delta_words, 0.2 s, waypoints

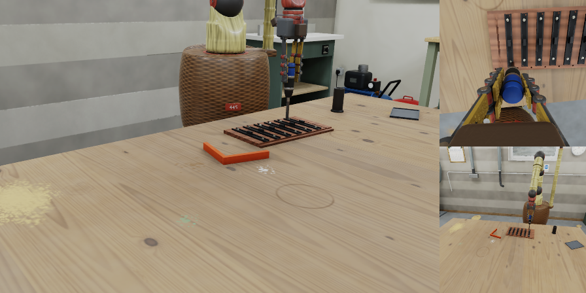R 230 228 1412, 1 100 -1, -81 0 -59, 31. Base. Camera 389, 0 32 95, 100 -2 0

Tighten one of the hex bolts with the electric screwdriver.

R right 3 up 1 away 1 tipaway 0 close 31
